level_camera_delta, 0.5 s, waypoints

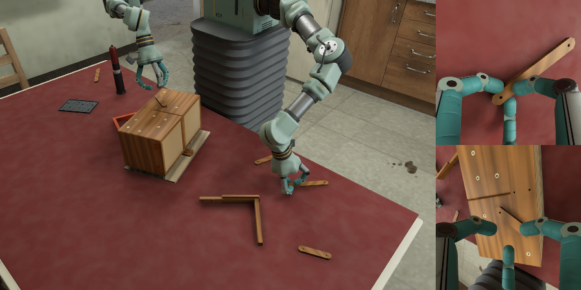R -220 613 1130, 22 90 -38, -42 44 80, 36, tips 0 -26 132, 22 13 132, -23 13 133. L 242 830 850, 32 95 3, 94 -32 10, 18, tips 0 15 129, 16 -7 130, -16 -7 130. Base. Camera 835, 0 61 79, 100 1 0

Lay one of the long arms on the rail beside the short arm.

R482457493528521472499i500500500m500500500 L492425504502498504485t500500499i494501497m507501497
